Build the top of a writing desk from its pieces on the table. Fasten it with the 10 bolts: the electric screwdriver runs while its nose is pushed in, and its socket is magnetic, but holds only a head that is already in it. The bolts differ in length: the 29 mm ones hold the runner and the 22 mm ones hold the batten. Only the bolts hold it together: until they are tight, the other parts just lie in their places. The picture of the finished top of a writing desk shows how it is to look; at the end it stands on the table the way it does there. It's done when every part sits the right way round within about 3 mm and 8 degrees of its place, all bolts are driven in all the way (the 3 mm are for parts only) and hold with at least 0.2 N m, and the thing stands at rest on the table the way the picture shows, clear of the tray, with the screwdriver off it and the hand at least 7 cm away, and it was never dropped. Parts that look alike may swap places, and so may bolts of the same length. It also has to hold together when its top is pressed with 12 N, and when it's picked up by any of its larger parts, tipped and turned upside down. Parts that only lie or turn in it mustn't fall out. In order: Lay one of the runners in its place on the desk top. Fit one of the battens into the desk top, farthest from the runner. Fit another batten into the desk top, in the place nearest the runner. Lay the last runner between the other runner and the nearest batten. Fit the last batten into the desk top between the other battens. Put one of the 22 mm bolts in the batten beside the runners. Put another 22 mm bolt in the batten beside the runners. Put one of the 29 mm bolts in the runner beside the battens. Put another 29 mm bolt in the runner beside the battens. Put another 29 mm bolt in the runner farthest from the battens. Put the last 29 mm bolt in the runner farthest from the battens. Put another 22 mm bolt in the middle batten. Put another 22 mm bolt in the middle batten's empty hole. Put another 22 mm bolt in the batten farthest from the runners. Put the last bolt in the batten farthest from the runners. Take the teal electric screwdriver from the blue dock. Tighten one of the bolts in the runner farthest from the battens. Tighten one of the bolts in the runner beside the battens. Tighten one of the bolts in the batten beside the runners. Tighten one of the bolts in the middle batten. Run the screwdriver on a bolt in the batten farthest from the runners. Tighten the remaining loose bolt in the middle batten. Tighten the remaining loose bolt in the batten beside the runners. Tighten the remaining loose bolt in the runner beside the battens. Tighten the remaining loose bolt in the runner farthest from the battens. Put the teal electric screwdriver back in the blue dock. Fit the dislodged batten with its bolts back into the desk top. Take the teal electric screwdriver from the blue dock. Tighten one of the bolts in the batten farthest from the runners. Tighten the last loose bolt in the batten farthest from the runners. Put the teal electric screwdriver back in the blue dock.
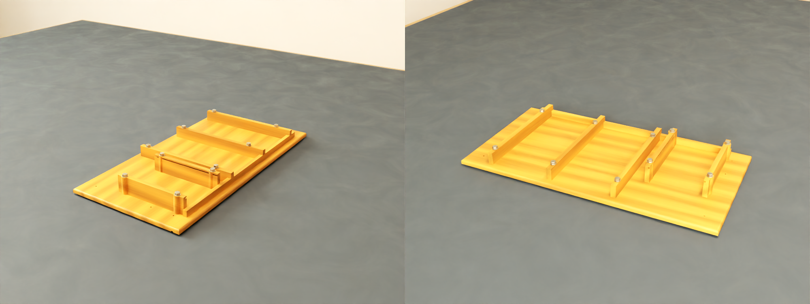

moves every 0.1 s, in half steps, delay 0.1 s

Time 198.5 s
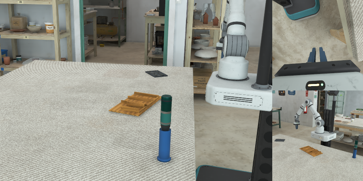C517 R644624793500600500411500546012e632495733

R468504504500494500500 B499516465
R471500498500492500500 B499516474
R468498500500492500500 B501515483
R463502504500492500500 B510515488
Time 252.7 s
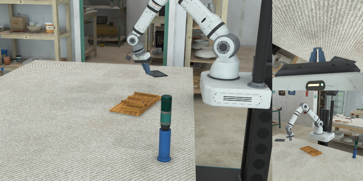C517 R519631741539592511434519573006e547504708

R463504392476484523500
R462504395474484523500
R457500393473484522500
R456498392475484521500
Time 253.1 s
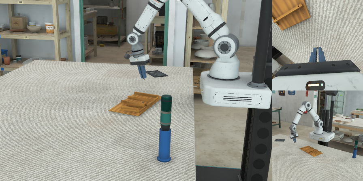C517 R511632718523597498423519561006e549499699

R456498392475484521500
R457498393476484523500
R460500394474484523500
R462502391473484522500
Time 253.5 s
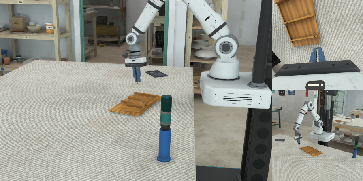C517 R502632695509598483414516548006e548497691

R464502390475484521500
R462506391476484523500
R462508391476484523500
R465510403477486520500
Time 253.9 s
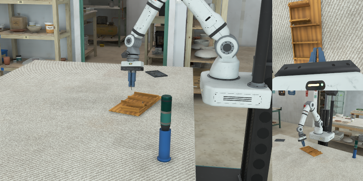C517 R493632669496594465406508533006e545499682

R466510418479488516500
R473510439484492513500
R479512459490494508500
R488512479496498505500
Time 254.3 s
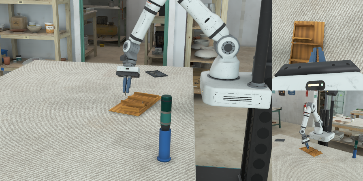C517 R487634653489588453403502525006e540503678

R493510492
R499506498498500501500
R500502500
hold
